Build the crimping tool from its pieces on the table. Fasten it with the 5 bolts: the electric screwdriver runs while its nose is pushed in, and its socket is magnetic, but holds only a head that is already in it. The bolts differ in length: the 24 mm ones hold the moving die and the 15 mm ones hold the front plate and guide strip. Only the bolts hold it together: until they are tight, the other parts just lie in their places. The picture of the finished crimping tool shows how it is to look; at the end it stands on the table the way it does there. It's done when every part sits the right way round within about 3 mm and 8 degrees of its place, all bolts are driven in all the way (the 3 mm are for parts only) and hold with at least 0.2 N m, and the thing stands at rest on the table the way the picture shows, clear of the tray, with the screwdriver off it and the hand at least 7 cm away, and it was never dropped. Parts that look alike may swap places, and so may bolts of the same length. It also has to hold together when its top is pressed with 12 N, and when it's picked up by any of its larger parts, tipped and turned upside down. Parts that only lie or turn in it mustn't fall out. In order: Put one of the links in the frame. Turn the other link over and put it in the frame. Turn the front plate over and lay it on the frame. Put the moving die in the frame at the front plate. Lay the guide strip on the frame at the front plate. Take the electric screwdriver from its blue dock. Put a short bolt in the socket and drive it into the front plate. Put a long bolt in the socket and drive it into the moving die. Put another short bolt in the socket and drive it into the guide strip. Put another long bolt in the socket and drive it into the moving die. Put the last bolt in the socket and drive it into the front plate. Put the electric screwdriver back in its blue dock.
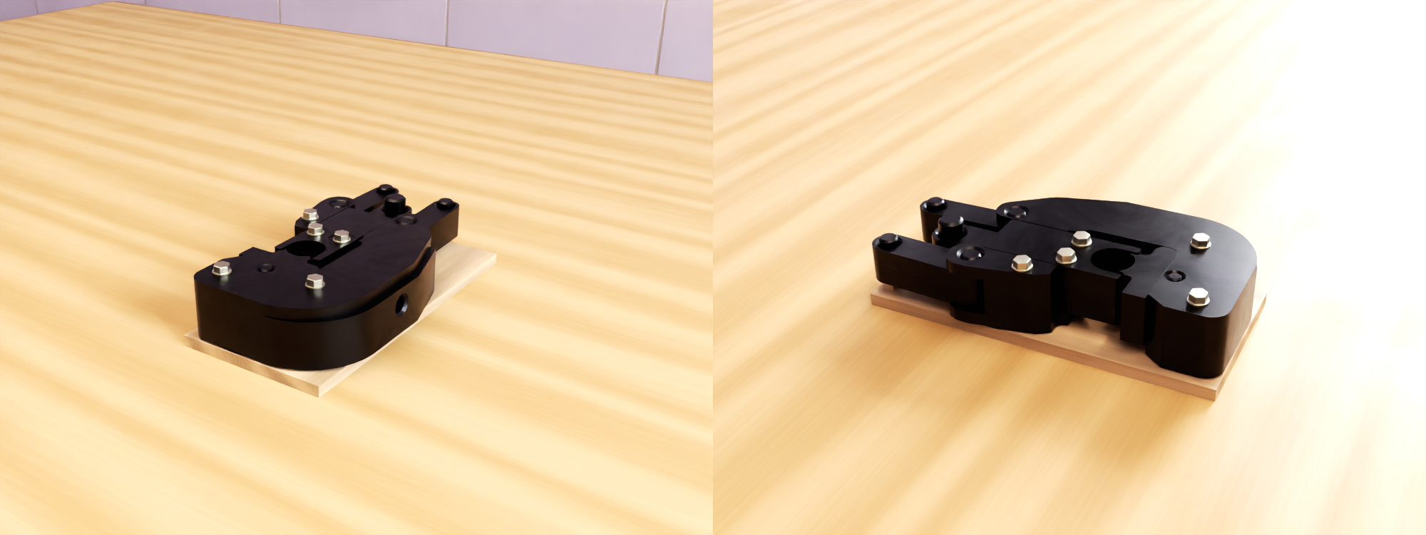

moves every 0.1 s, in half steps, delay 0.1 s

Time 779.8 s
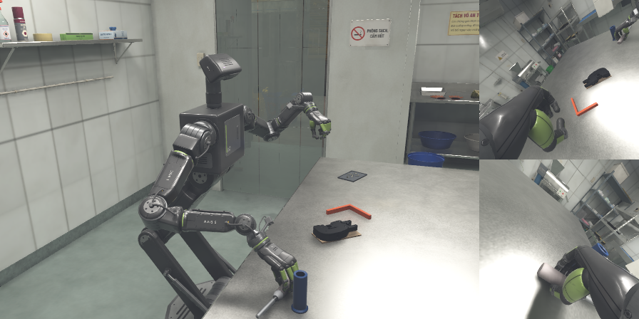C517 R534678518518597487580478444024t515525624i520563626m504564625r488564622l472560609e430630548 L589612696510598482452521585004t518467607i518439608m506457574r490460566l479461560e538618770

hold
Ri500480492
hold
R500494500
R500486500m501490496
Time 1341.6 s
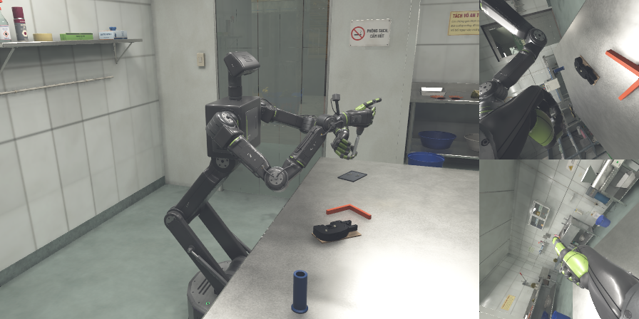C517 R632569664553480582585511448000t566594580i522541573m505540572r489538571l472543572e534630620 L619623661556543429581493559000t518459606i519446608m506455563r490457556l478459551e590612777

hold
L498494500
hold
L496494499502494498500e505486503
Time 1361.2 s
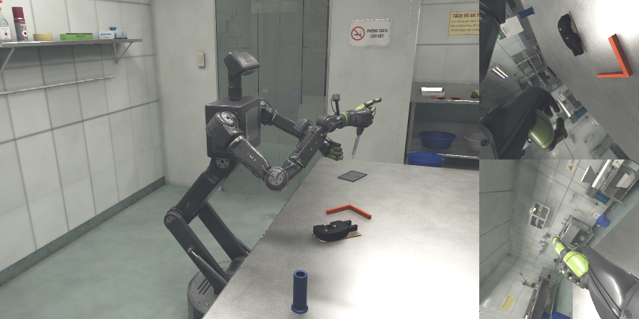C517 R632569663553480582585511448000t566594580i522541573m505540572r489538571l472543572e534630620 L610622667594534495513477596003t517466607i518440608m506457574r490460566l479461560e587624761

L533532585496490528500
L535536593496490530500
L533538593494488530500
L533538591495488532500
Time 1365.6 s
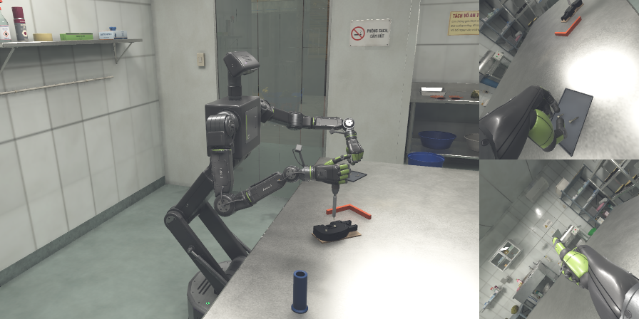C517 R604617620592494539539490408000t566594580i522541573m505540572r489538571l472543572e484660630 L648667772499600506484494599003t517466607i518440608m506457574r490460566l479461560e575612805

hold
hold
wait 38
R500500500
R502502502498502500500
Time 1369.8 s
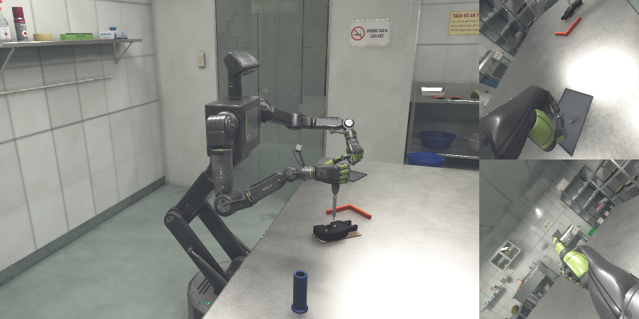C517 R605617620592494539539490408000t566594580i522541573m505540572r489538571l472543572e484660630 L648667772499600506484494599003t517466607i518440608m506457574r490460566l479461560e575612805

R502504502
R498504500
R496504499
R495502497
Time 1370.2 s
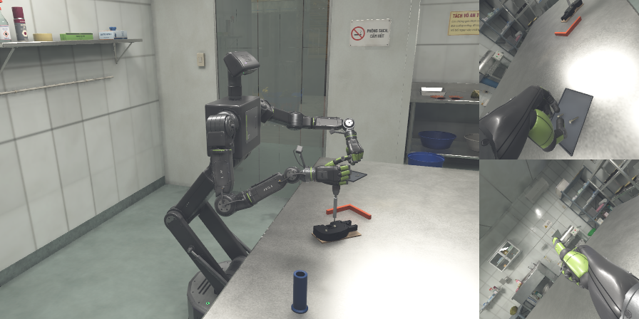C517 R605619620592495539538489408000t566594580i522541573m505540572r489538571l472543572e484660631 L648667772499600506484494599003t517466607i518440608m506457574r490460566l479461560e575612805

R495500497
R494500499
R494500499
R493500497
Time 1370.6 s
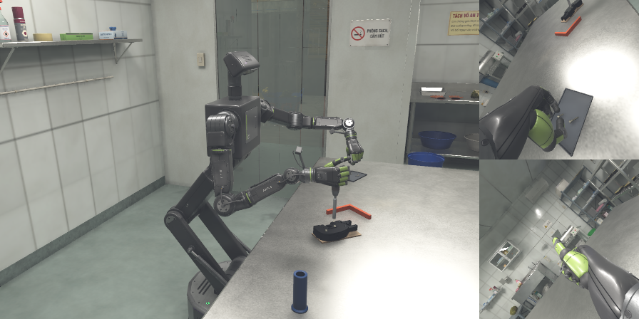C517 R604620620592495539538489408000t566594580i522541573m505540572r489538571l472543572e483660632 L648667772499600506484494599003t517466607i518440608m506457574r490460566l479461560e575612805

R493500497
R492500500
R492500500
hold
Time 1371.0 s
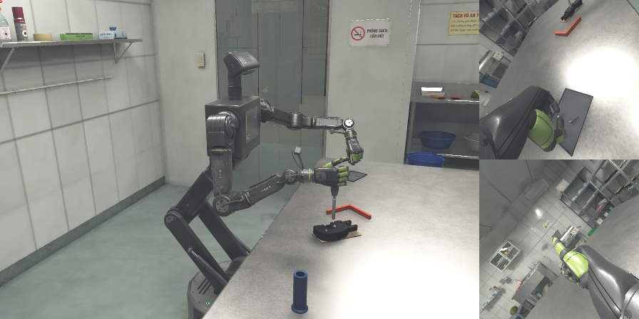C517 R603620620592494539538489408000t566594580i522541573m505540572r489538571l472543572e482660632 L648667772499600506484494599003t517466607i518440608m506457574r490460566l479461560e575612805

R493500497
hold
R498500498
R502500500
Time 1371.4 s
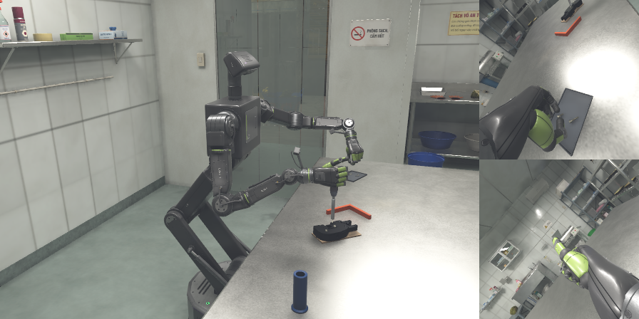C517 R603620620592495539538489408000t566594580i522541573m505540572r489538571l472543572e482660631 L648667773499600506484494599003t517466607i518440608m506457574r490460566l479461560e575613805

R504500501
R504500501
R502500500502500500500
hold
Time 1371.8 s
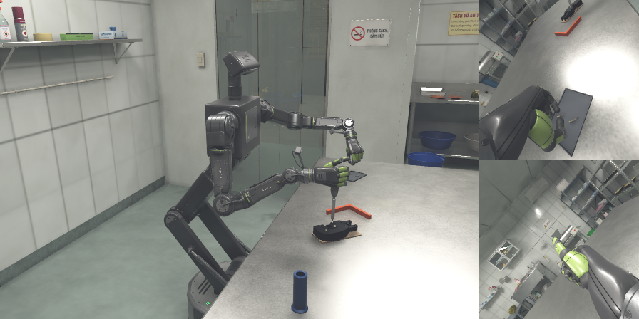C517 R604620620592496539538489408000t566594580i522541573m505540572r489538571l472543572e483660631 L648667772499600506484494599003t517466607i518440608m506457574r490460566l479461560e575613805

hold
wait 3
R498498500
R496494501
R498490498
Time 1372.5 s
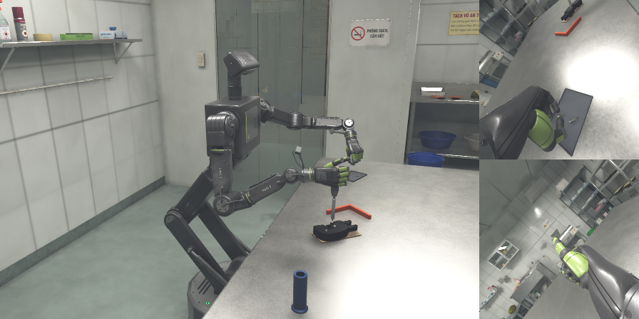C517 R604620620592496539538490408000t566594580i522541573m505540572r489538571l472543572e483660631 L648667772499600506484494599003t517466607i518440608m506457574r490460566l479461560e575613805

R500486498
R502486500
R502488500
R500492500
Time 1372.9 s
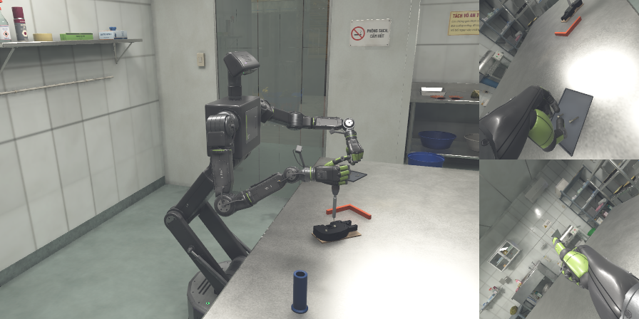C517 R605618620592495539538490408000t566594580i522541573m505540572r489538571l472543572e485660631 L648667772499600506484494599003t517466607i518440608m506457574r490460566l479461560e575612805

hold
hold
hold
hold
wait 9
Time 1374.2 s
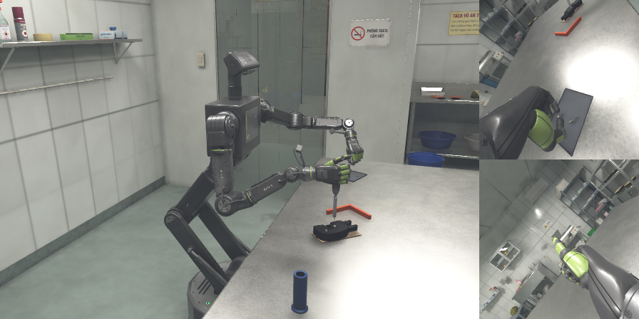C517 R605618620592494539538490408000t566594580i522541573m505540572r489538571l472543572e485660631 L648667772499600506484494599003t517466607i518440608m506457574r490460566l479461560e575612805

hold
hold
hold
hold
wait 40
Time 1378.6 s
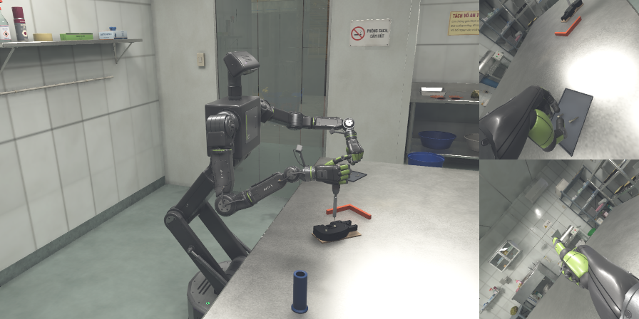C517 R605618620592494539538490408000t566594580i522541573m505540572r489538571l472543572e485660631 L648667772499600506484494599003t517466607i518440608m506457574r490460566l479461560e575612805

hold
hold
hold
hold
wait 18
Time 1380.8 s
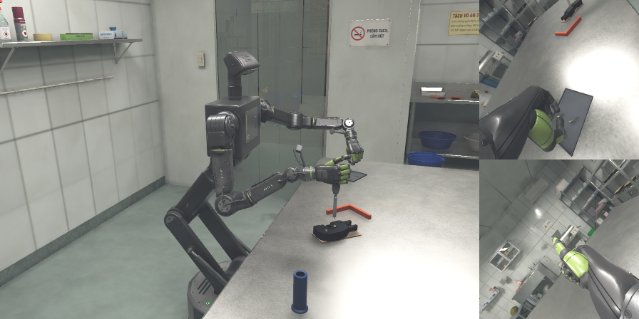C517 R605618620592494539538490408000t566594580i522541573m505540572r489538571l472543572e485660631 L648667772499600506484494599003t517466607i518440608m506457574r490460566l479461560e575612805

hold
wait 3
R498500498
R498504498
R496506499
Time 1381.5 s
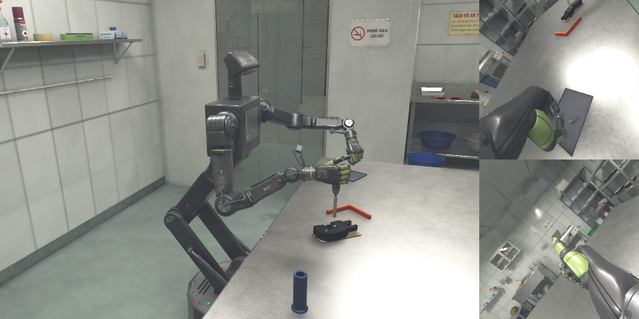C517 R605619620592494539538490408000t566594580i522541573m505540572r489538571l472543572e484660632 L648667772499600506484494599003t517466607i518440608m506457574r490460566l479461560e575612805

hold
R496500499
R493500497
R493500497
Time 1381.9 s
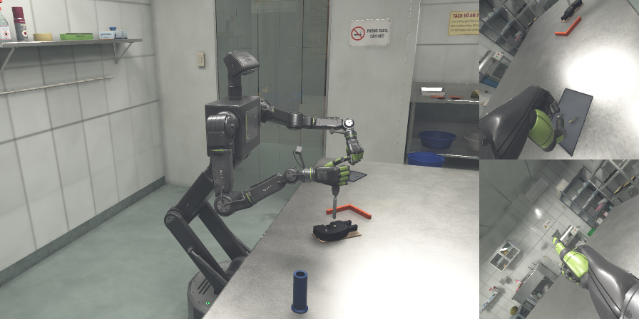C517 R605619620592494539538490408000t566594580i522541573m505540572r489538571l472543572e484660632 L648667772499600506484494599003t517466607i518440608m506457574r490460566l479461560e575612805

R491500498
hold
R493500497
Re495498489
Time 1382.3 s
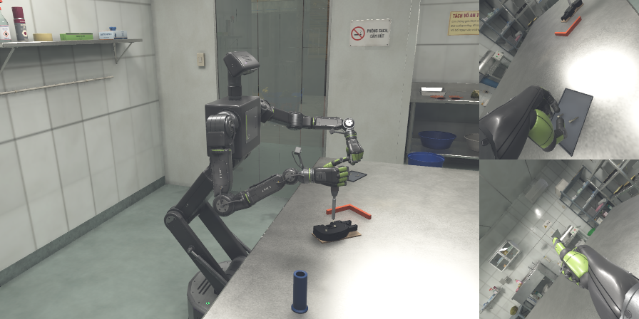C517 R604620620592494539538490408000t566594580i522541573m505540572r489538571l472543572e483660632 L648667772499600506484494599003t517466607i518440608m506457574r490460566l479461560e575612805

R494498499
R494498499
R493498497498500502500
R498500498
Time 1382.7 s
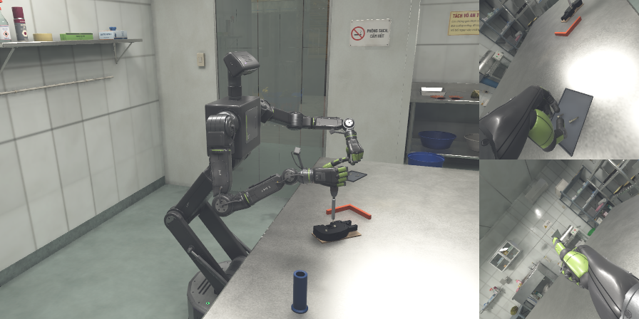C517 R603620620592494539538490408000t566594580i522541573m505540572r489538571l472543572e482660631 L648667772499600506484494599003t517466607i518440608m506457574r490460566l479461560e575613805

R502500500
R504498499
R504498499
hold
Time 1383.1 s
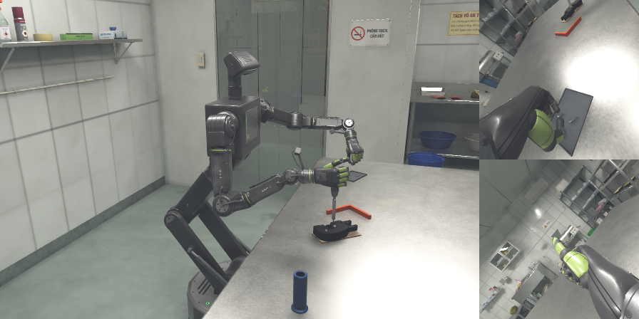C517 R604620620592495539538490408000t566594580i522541573m505540572r489538571l472543572e483660631 L648667772499600506484494599003t517466607i518440608m506457574r490460566l479461560e575613805

hold
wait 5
R499498496
R499500494
R498500492
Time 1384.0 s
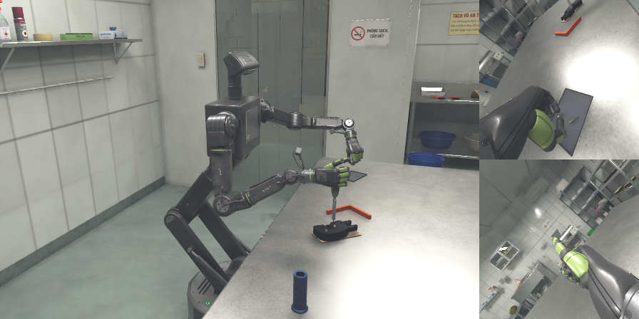C517 R604621620592495539538490408000t566594580i522541573m505540572r489538571l472543572e483660631 L648667772499600506484494599003t517466607i518440608m506457574r490460566l479461560e575613805

R498498492
R498496492
R497496497
R497498503
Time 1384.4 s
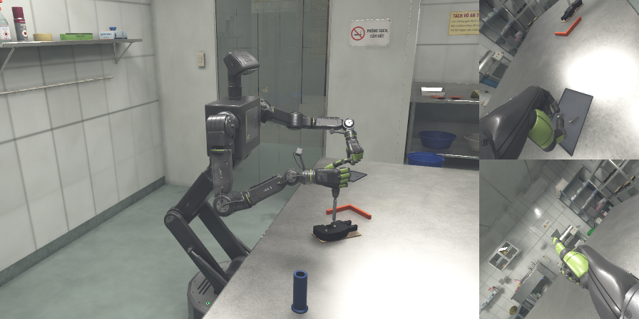C517 R605621618592495539538490408000t566594580i522541573m505540572r489538571l472543572e483660630 L648667772499600506484494599003t517466607i518440608m506457574r490460566l479461560e575613805

R497498505
R497496503
hold
hold
